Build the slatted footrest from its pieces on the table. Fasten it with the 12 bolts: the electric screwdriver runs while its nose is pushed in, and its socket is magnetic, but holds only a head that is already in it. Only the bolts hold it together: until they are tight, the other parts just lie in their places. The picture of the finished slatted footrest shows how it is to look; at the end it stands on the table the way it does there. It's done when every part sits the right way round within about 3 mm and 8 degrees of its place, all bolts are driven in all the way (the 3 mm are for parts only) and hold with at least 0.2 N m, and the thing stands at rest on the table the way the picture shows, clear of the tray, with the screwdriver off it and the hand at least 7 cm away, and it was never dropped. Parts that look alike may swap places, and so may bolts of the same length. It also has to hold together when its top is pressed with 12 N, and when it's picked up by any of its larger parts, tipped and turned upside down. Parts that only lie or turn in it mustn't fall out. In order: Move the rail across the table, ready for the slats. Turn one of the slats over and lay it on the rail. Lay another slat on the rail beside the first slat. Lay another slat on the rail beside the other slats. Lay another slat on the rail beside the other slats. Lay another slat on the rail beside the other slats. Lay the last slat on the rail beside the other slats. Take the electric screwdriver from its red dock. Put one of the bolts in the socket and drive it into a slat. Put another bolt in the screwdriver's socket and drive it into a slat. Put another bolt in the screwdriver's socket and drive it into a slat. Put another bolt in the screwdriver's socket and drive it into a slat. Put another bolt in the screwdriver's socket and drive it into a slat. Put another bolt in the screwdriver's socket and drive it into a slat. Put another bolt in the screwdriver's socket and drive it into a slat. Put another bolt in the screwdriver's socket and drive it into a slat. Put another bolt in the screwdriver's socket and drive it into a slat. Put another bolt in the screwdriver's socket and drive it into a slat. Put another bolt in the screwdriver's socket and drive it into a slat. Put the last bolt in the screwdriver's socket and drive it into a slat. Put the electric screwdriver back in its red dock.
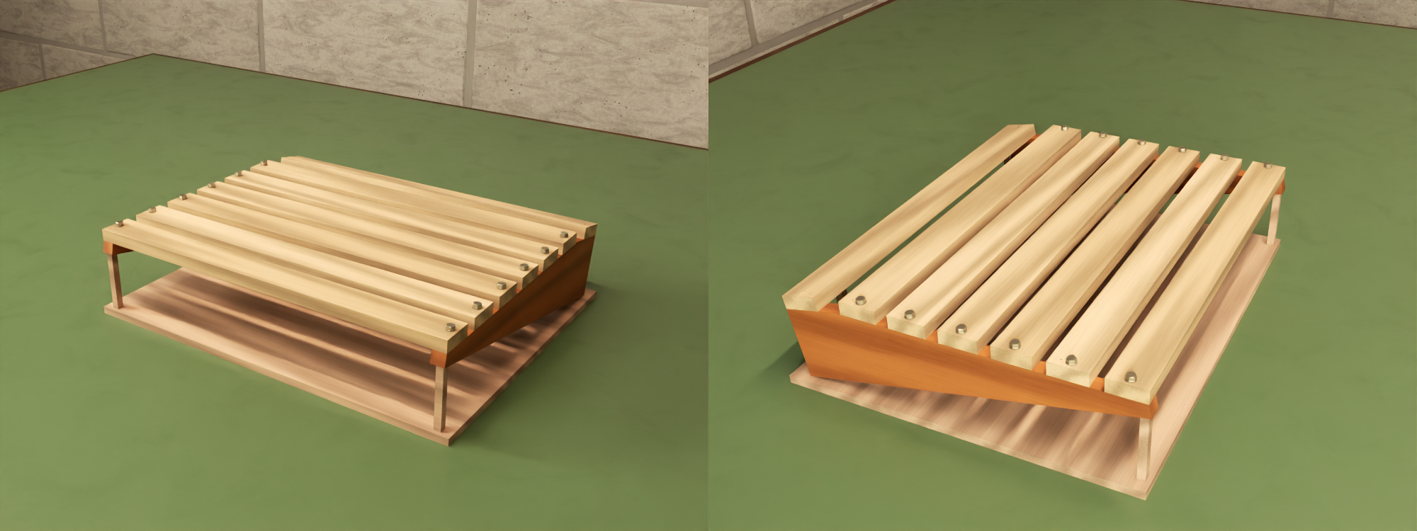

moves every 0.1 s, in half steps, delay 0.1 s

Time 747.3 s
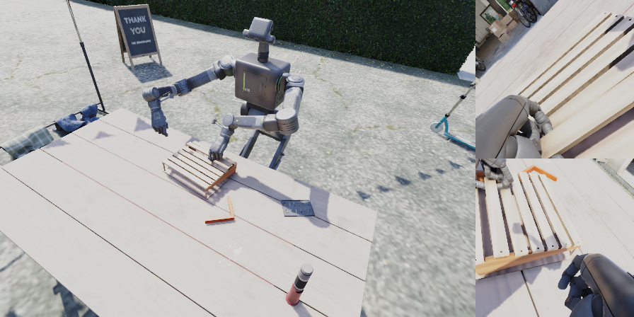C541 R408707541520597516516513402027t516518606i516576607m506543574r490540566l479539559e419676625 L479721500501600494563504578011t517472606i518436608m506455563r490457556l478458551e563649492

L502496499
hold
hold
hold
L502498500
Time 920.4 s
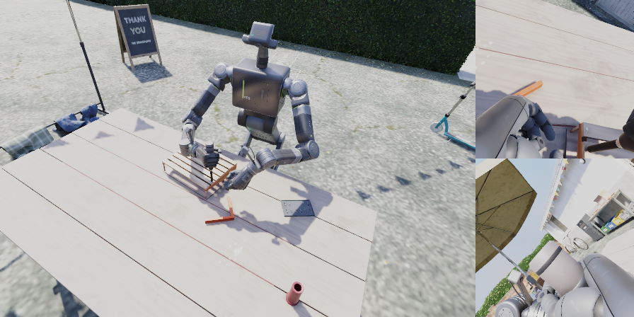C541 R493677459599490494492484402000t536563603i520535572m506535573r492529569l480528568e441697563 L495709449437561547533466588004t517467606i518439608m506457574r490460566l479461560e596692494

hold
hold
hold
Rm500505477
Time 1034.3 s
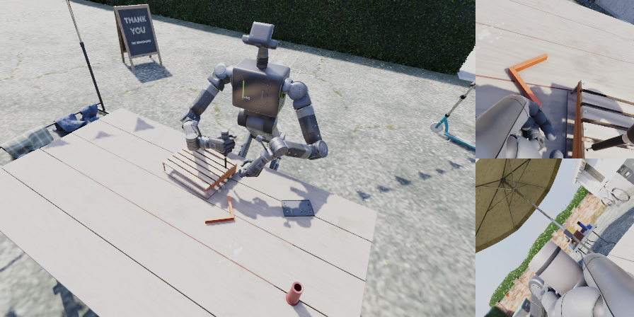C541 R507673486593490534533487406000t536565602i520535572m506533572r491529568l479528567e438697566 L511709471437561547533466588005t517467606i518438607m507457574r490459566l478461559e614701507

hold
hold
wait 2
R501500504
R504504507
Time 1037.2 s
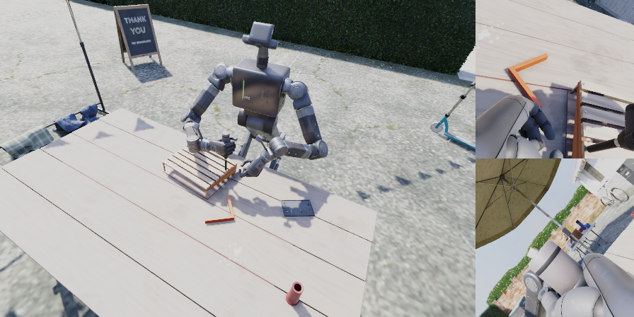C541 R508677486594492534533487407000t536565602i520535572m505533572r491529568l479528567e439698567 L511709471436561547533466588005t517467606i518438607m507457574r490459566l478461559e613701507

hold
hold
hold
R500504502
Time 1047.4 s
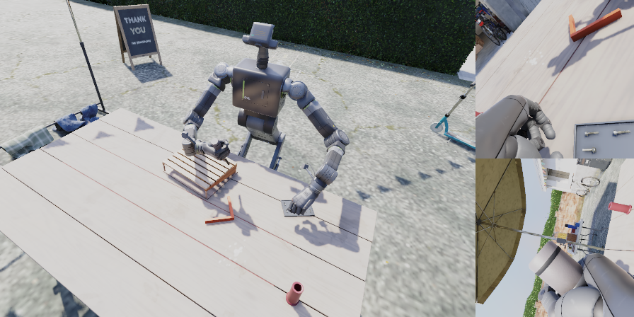C541 R501663466588456517525514404000t536565602i520535572m505533572r491529568l479528567e445696558 L576727424499600498586502551007t517469606i518437607m507457574r490459566l478461559e634683505

R516476500474532489500
R516482500476530490500m500509483
R515482500478528490500
R510486500484522492500
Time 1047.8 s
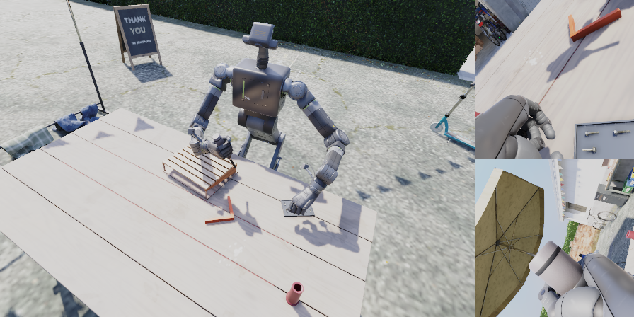C541 R504659465587451507506496400000t536565602i520535572m505533572r491529568l479528567e453704561 L575727424499600498586502551007t517469606i518437607m507457574r490459566l478461559e634683505

R505490503489514495500
R503492505492506498500
Rt497508495
R501498502500500500500m501509483
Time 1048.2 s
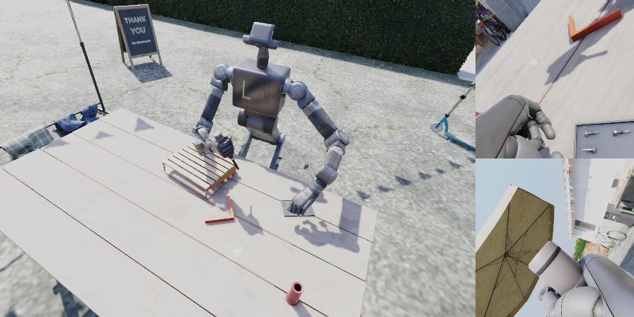C541 R505658465586449504499490400000t536565602i520535572m505533572r491529568l479528567e458707562 L575727424499600498586502551007t517469606i518437607m507457574r490459566l478461559e634683505

R500498502
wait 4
Rm500509483
hold
hold
Rr499514484
hold
hold
hold
Rm499509483l499511480
hold
hold
hold
Rt498508495r498514483
hold
hold
Rm500509483
hold
hold
hold
Rr499514483
hold
hold
L499502506
L497508512498500501500
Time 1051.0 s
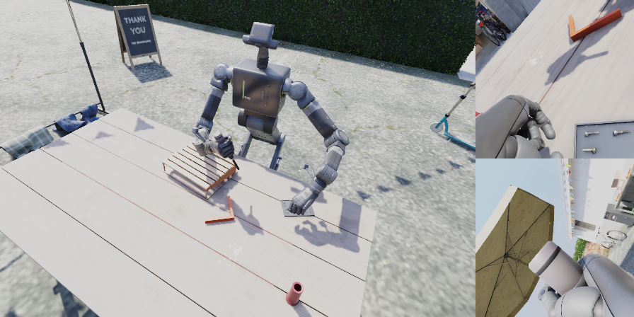C541 R505658465586449504499491400000t537565602i520535572m505533572r492529569l479528567e458707562 L575727424499600498586502551007t517469606i518437607m507457574r490459566l478461559e634683505

L494518517497500503500
L493526521497500505500
Rl500511480 L492534523497500505500
Rt497508495 L494536523497500503500
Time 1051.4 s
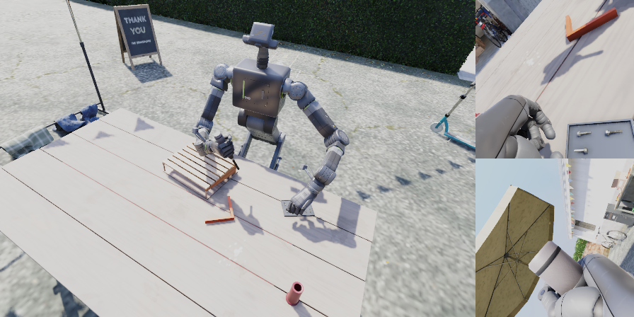C541 R505658465586449504499491400000t537565602i520535572m505533572r492529569l479528567e458707562 L574732427496600497586505551007t517469606i518437607m507457574r490459566l478461559e636685509

Rm501509483 L496530517498500501500
L500522510
L499510504500500502500
L499506504
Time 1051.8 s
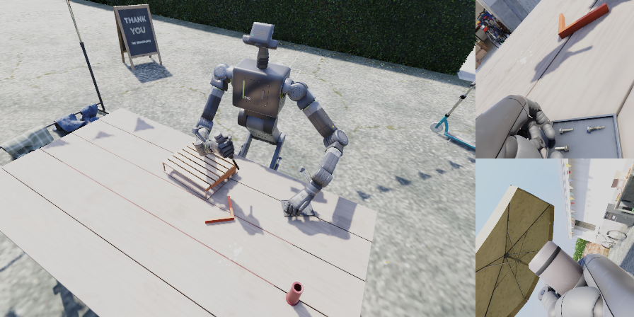C541 R505658465586449504499491400000t537565602i520535572m506533572r492529569l479528567e458707562 L574738429495600495586507550007t517469606i518437607m507457574r490459566l478461559e636687511

hold
Rm500509483r498514483
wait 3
Rl499511480
Rr498514482 L500500502
L500502502
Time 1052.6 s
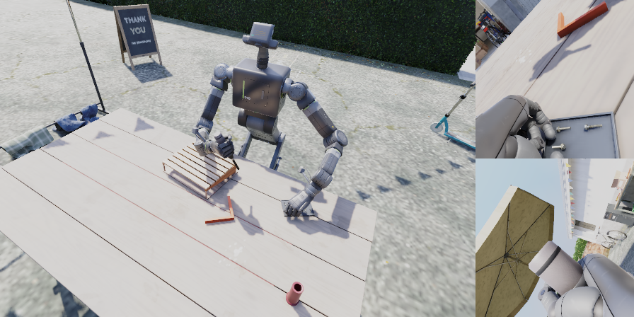C541 R505658465586449504499491400000t537565602i520535572m506533572r491529569l479528567e458707562 L574738430494600495586507550007t517469606i518437607m507457574r490459566l478461559e636688511

Rm499509483 L500504502
L500504502
L500504502
L500506502
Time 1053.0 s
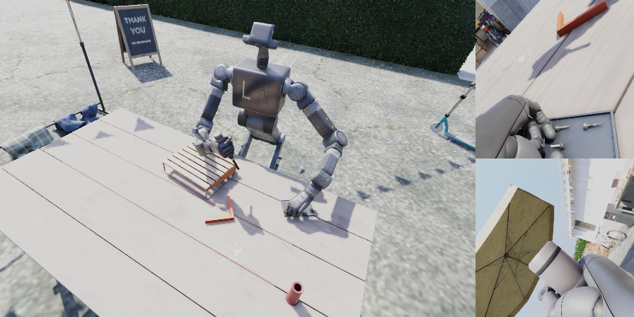C541 R505658465586449504499491400000t536565602i520535572m505533572r491529568l479528567e458707562 L574739430494600495586507550007t517469606i518437607m507457574r490459566l478461559e636688511

hold
R500496502 Lt500498501i500503500
Rm500509483 Lt500500501i500501500
Lt501497500i501503499m500500498r500500499l501500499
Lt501495499i501505498m500500497r500500497l501500497
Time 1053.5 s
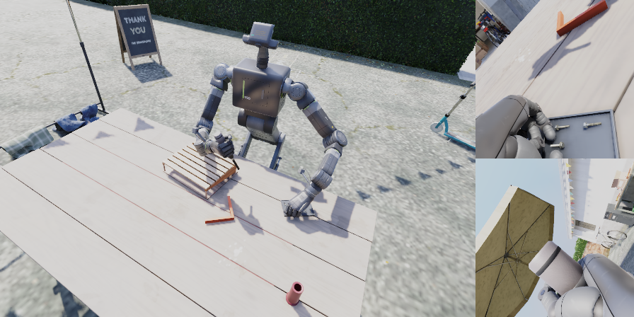C541 R505658465586449504499491400000t536565602i520535572m505533572r491529568l479528567e458707562 L574740429494600495586507550005t517468605i518439607m507457574r490459566l478461559e636688511

Lt501494499m500500497
Lm500500497r500500497
Rr499514483 Lt500497500i500503499m500500497r500500497l500500498
Rl500511480 L499502504t500498500m500500497l500500498
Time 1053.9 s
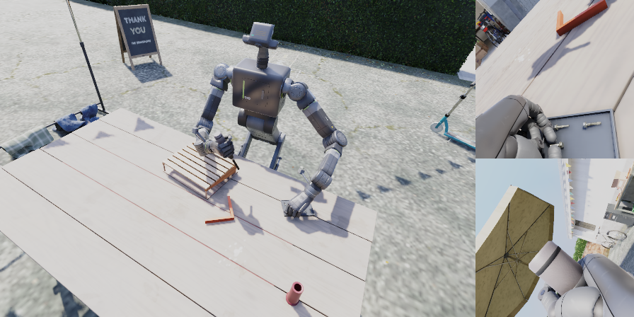C541 R505658465586449504499491400000t536565602i520535572m505533572r491529568l479528567e458707562 L574740429494600495586507550000t518461604i519444605m507457570r490459562l479461556e635688511

L499504504t500498500i500502500m500500497r500500497l500499498
Lt500498500i500502500m500500497r500499497l500499498
Lm500500497l500499498
Lt500498500i500502500m500500497r500499497l500499498
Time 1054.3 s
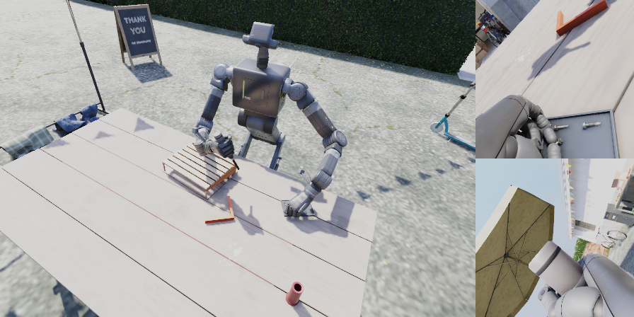C541 R505658465586449504499491400000t536565602i520535572m505533572r491529568l479528567e458707562 L574740429494600495586508550000t518460603i519445605m507457567r490459559l479460553e635688511

Li500503500m500500497l500499498
L501506504t500497500m500499498r500499498
hold
Rm501509483 L501506504m500499499r499499499
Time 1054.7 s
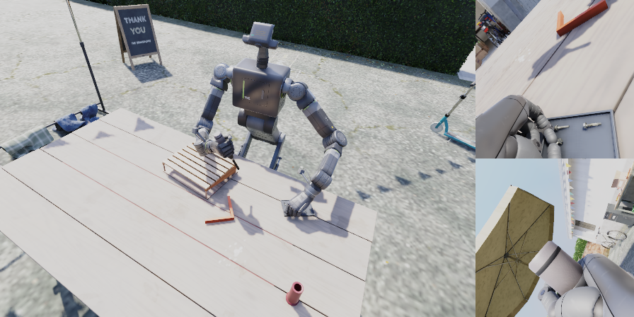C541 R505658465586449504499491400000t536565602i520535572m505533572r491529568l479528567e458707562 L573740429494600495586508550000t518460604i519446605m507456563r490458556l478458551e635688511

Li500504499
hold
Rl499511480 Li501504499r500499500
Lt501497499
Rm500509483r498514483
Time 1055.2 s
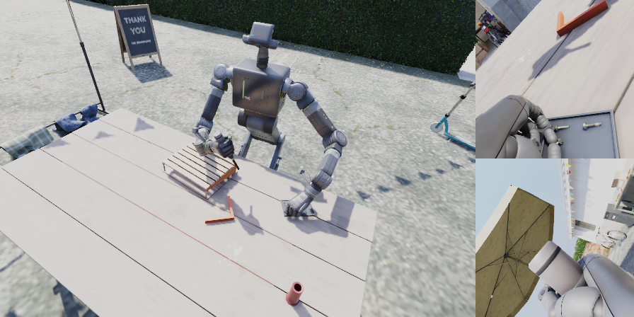C541 R505658465586449504499491400000t537565602i520535572m506533572r491529568l479528567e458707562 L573740429494600495586508551000t518460604i519446606m507455563r490457556l478458551e635688511

L501506504t500496499e492514506
hold
hold
hold
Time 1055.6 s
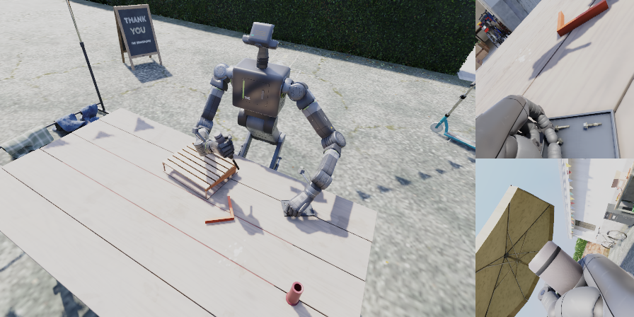C541 R505658465586449504499491400000t537565602i520535572m506533572r491529568l479528567e458707562 L574740429494600495586508551000t518459604i520446606m507455563r490457556l478458551e635690512

L501504504
L501500504
L501492504
Rm499509483 L499482504i500505498
L497464503502498500500
L494450507505496505500
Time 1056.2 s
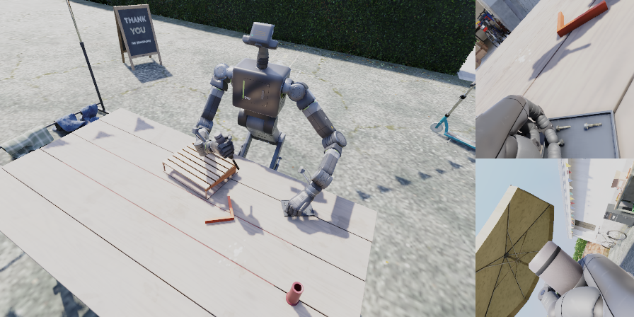C541 R505658464586449504499491400000t536565602i520535572m505533572r491529568l479528567e458707562 L574738430494600496586507551000t518459605i519446607m507455563r490457556l478458551e635689512

L487446511516492512500t501496498
L477450517526488521500
L470464521536484530500
R504496501m500509483 L464476528543480535500
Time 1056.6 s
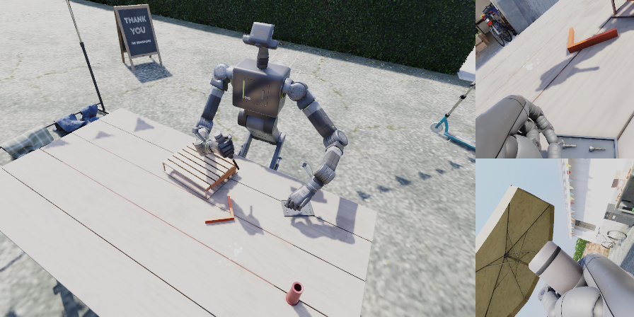C541 R505658465586449504499491400000t536565602i520535572m505533572r491529568l479528567e458707562 L569728433481598510581509559000t518459605i519447607m507455563r490457556l478458551e635687510

R513496499l500511480 L459484531548478539500
R522496495 L459490533550476539500
R533500490e516496485 L459490533552476540500
R545502486 L459492533552476540500
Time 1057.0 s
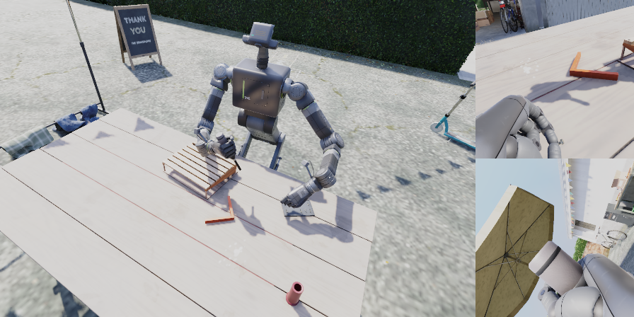C541 R508658463586449504499491400000t536565602i520535572m505533572r491529568l479528567e459707561 L562726439456583533569508572000t518459605i519447607m507455563r490457556l478458551e633691511

R551502484 L457490532549476541500
R556502483 L458492537549476541500
R558500484e533492475 L457492539550476539500
R558500482e521484472 L455494540550478539500
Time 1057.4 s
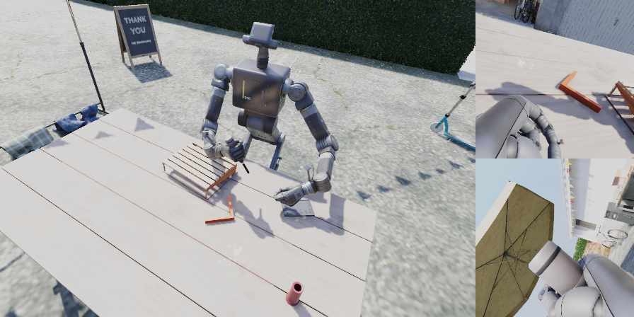C541 R520660459586449504499491400000t536565602i520535572m505533572r491529568l479528567e467706556 L551723447427548549553496584000t518459605i519447607m507455563r490457556l478458551e628699517

R556500481e514480470 L458488537543480535500
R556502481e514480470 L461482531536482530500
R549502484e515482475 L469476523526488521500
R544502488e514484479 L478476515517492513500
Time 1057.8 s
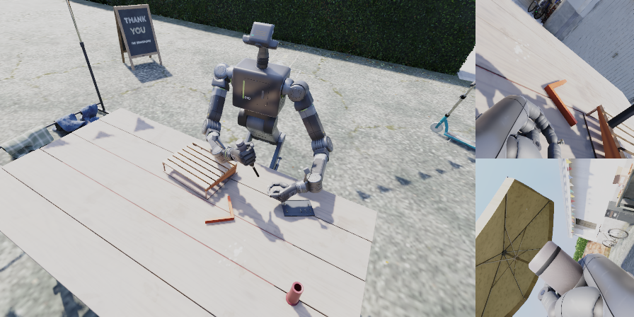C541 R530660455586449504499491400000t536565602i520535572m505533572r491529568l479528567e470703552 L544720452415520548545484588000t518459605i519447607m507455563r490457556l478458551e626705523

R531500491l499511480 L486478507
R522498495e505490487 L491482504
R511496499m501509483 L495490503500500502500
L497494503
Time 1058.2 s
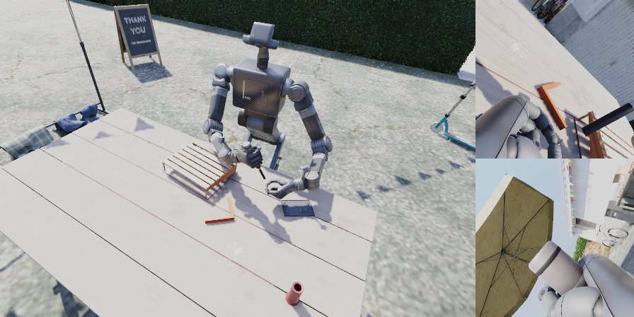C541 R536661453586449504499491400000t536565602i520535572m505533572r491529568l479528567e472701549 L541716453413514547544482588000t518459605i519447607m507455563r490457556l478458551e626706525

hold
hold
Rr499514483
Rm500509483
hold
hold
Rl500511480
hold
hold
hold
Rr498514483
hold
Rm499509483l499511480
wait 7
Rm500509483
hold
hold
hold
L498492501
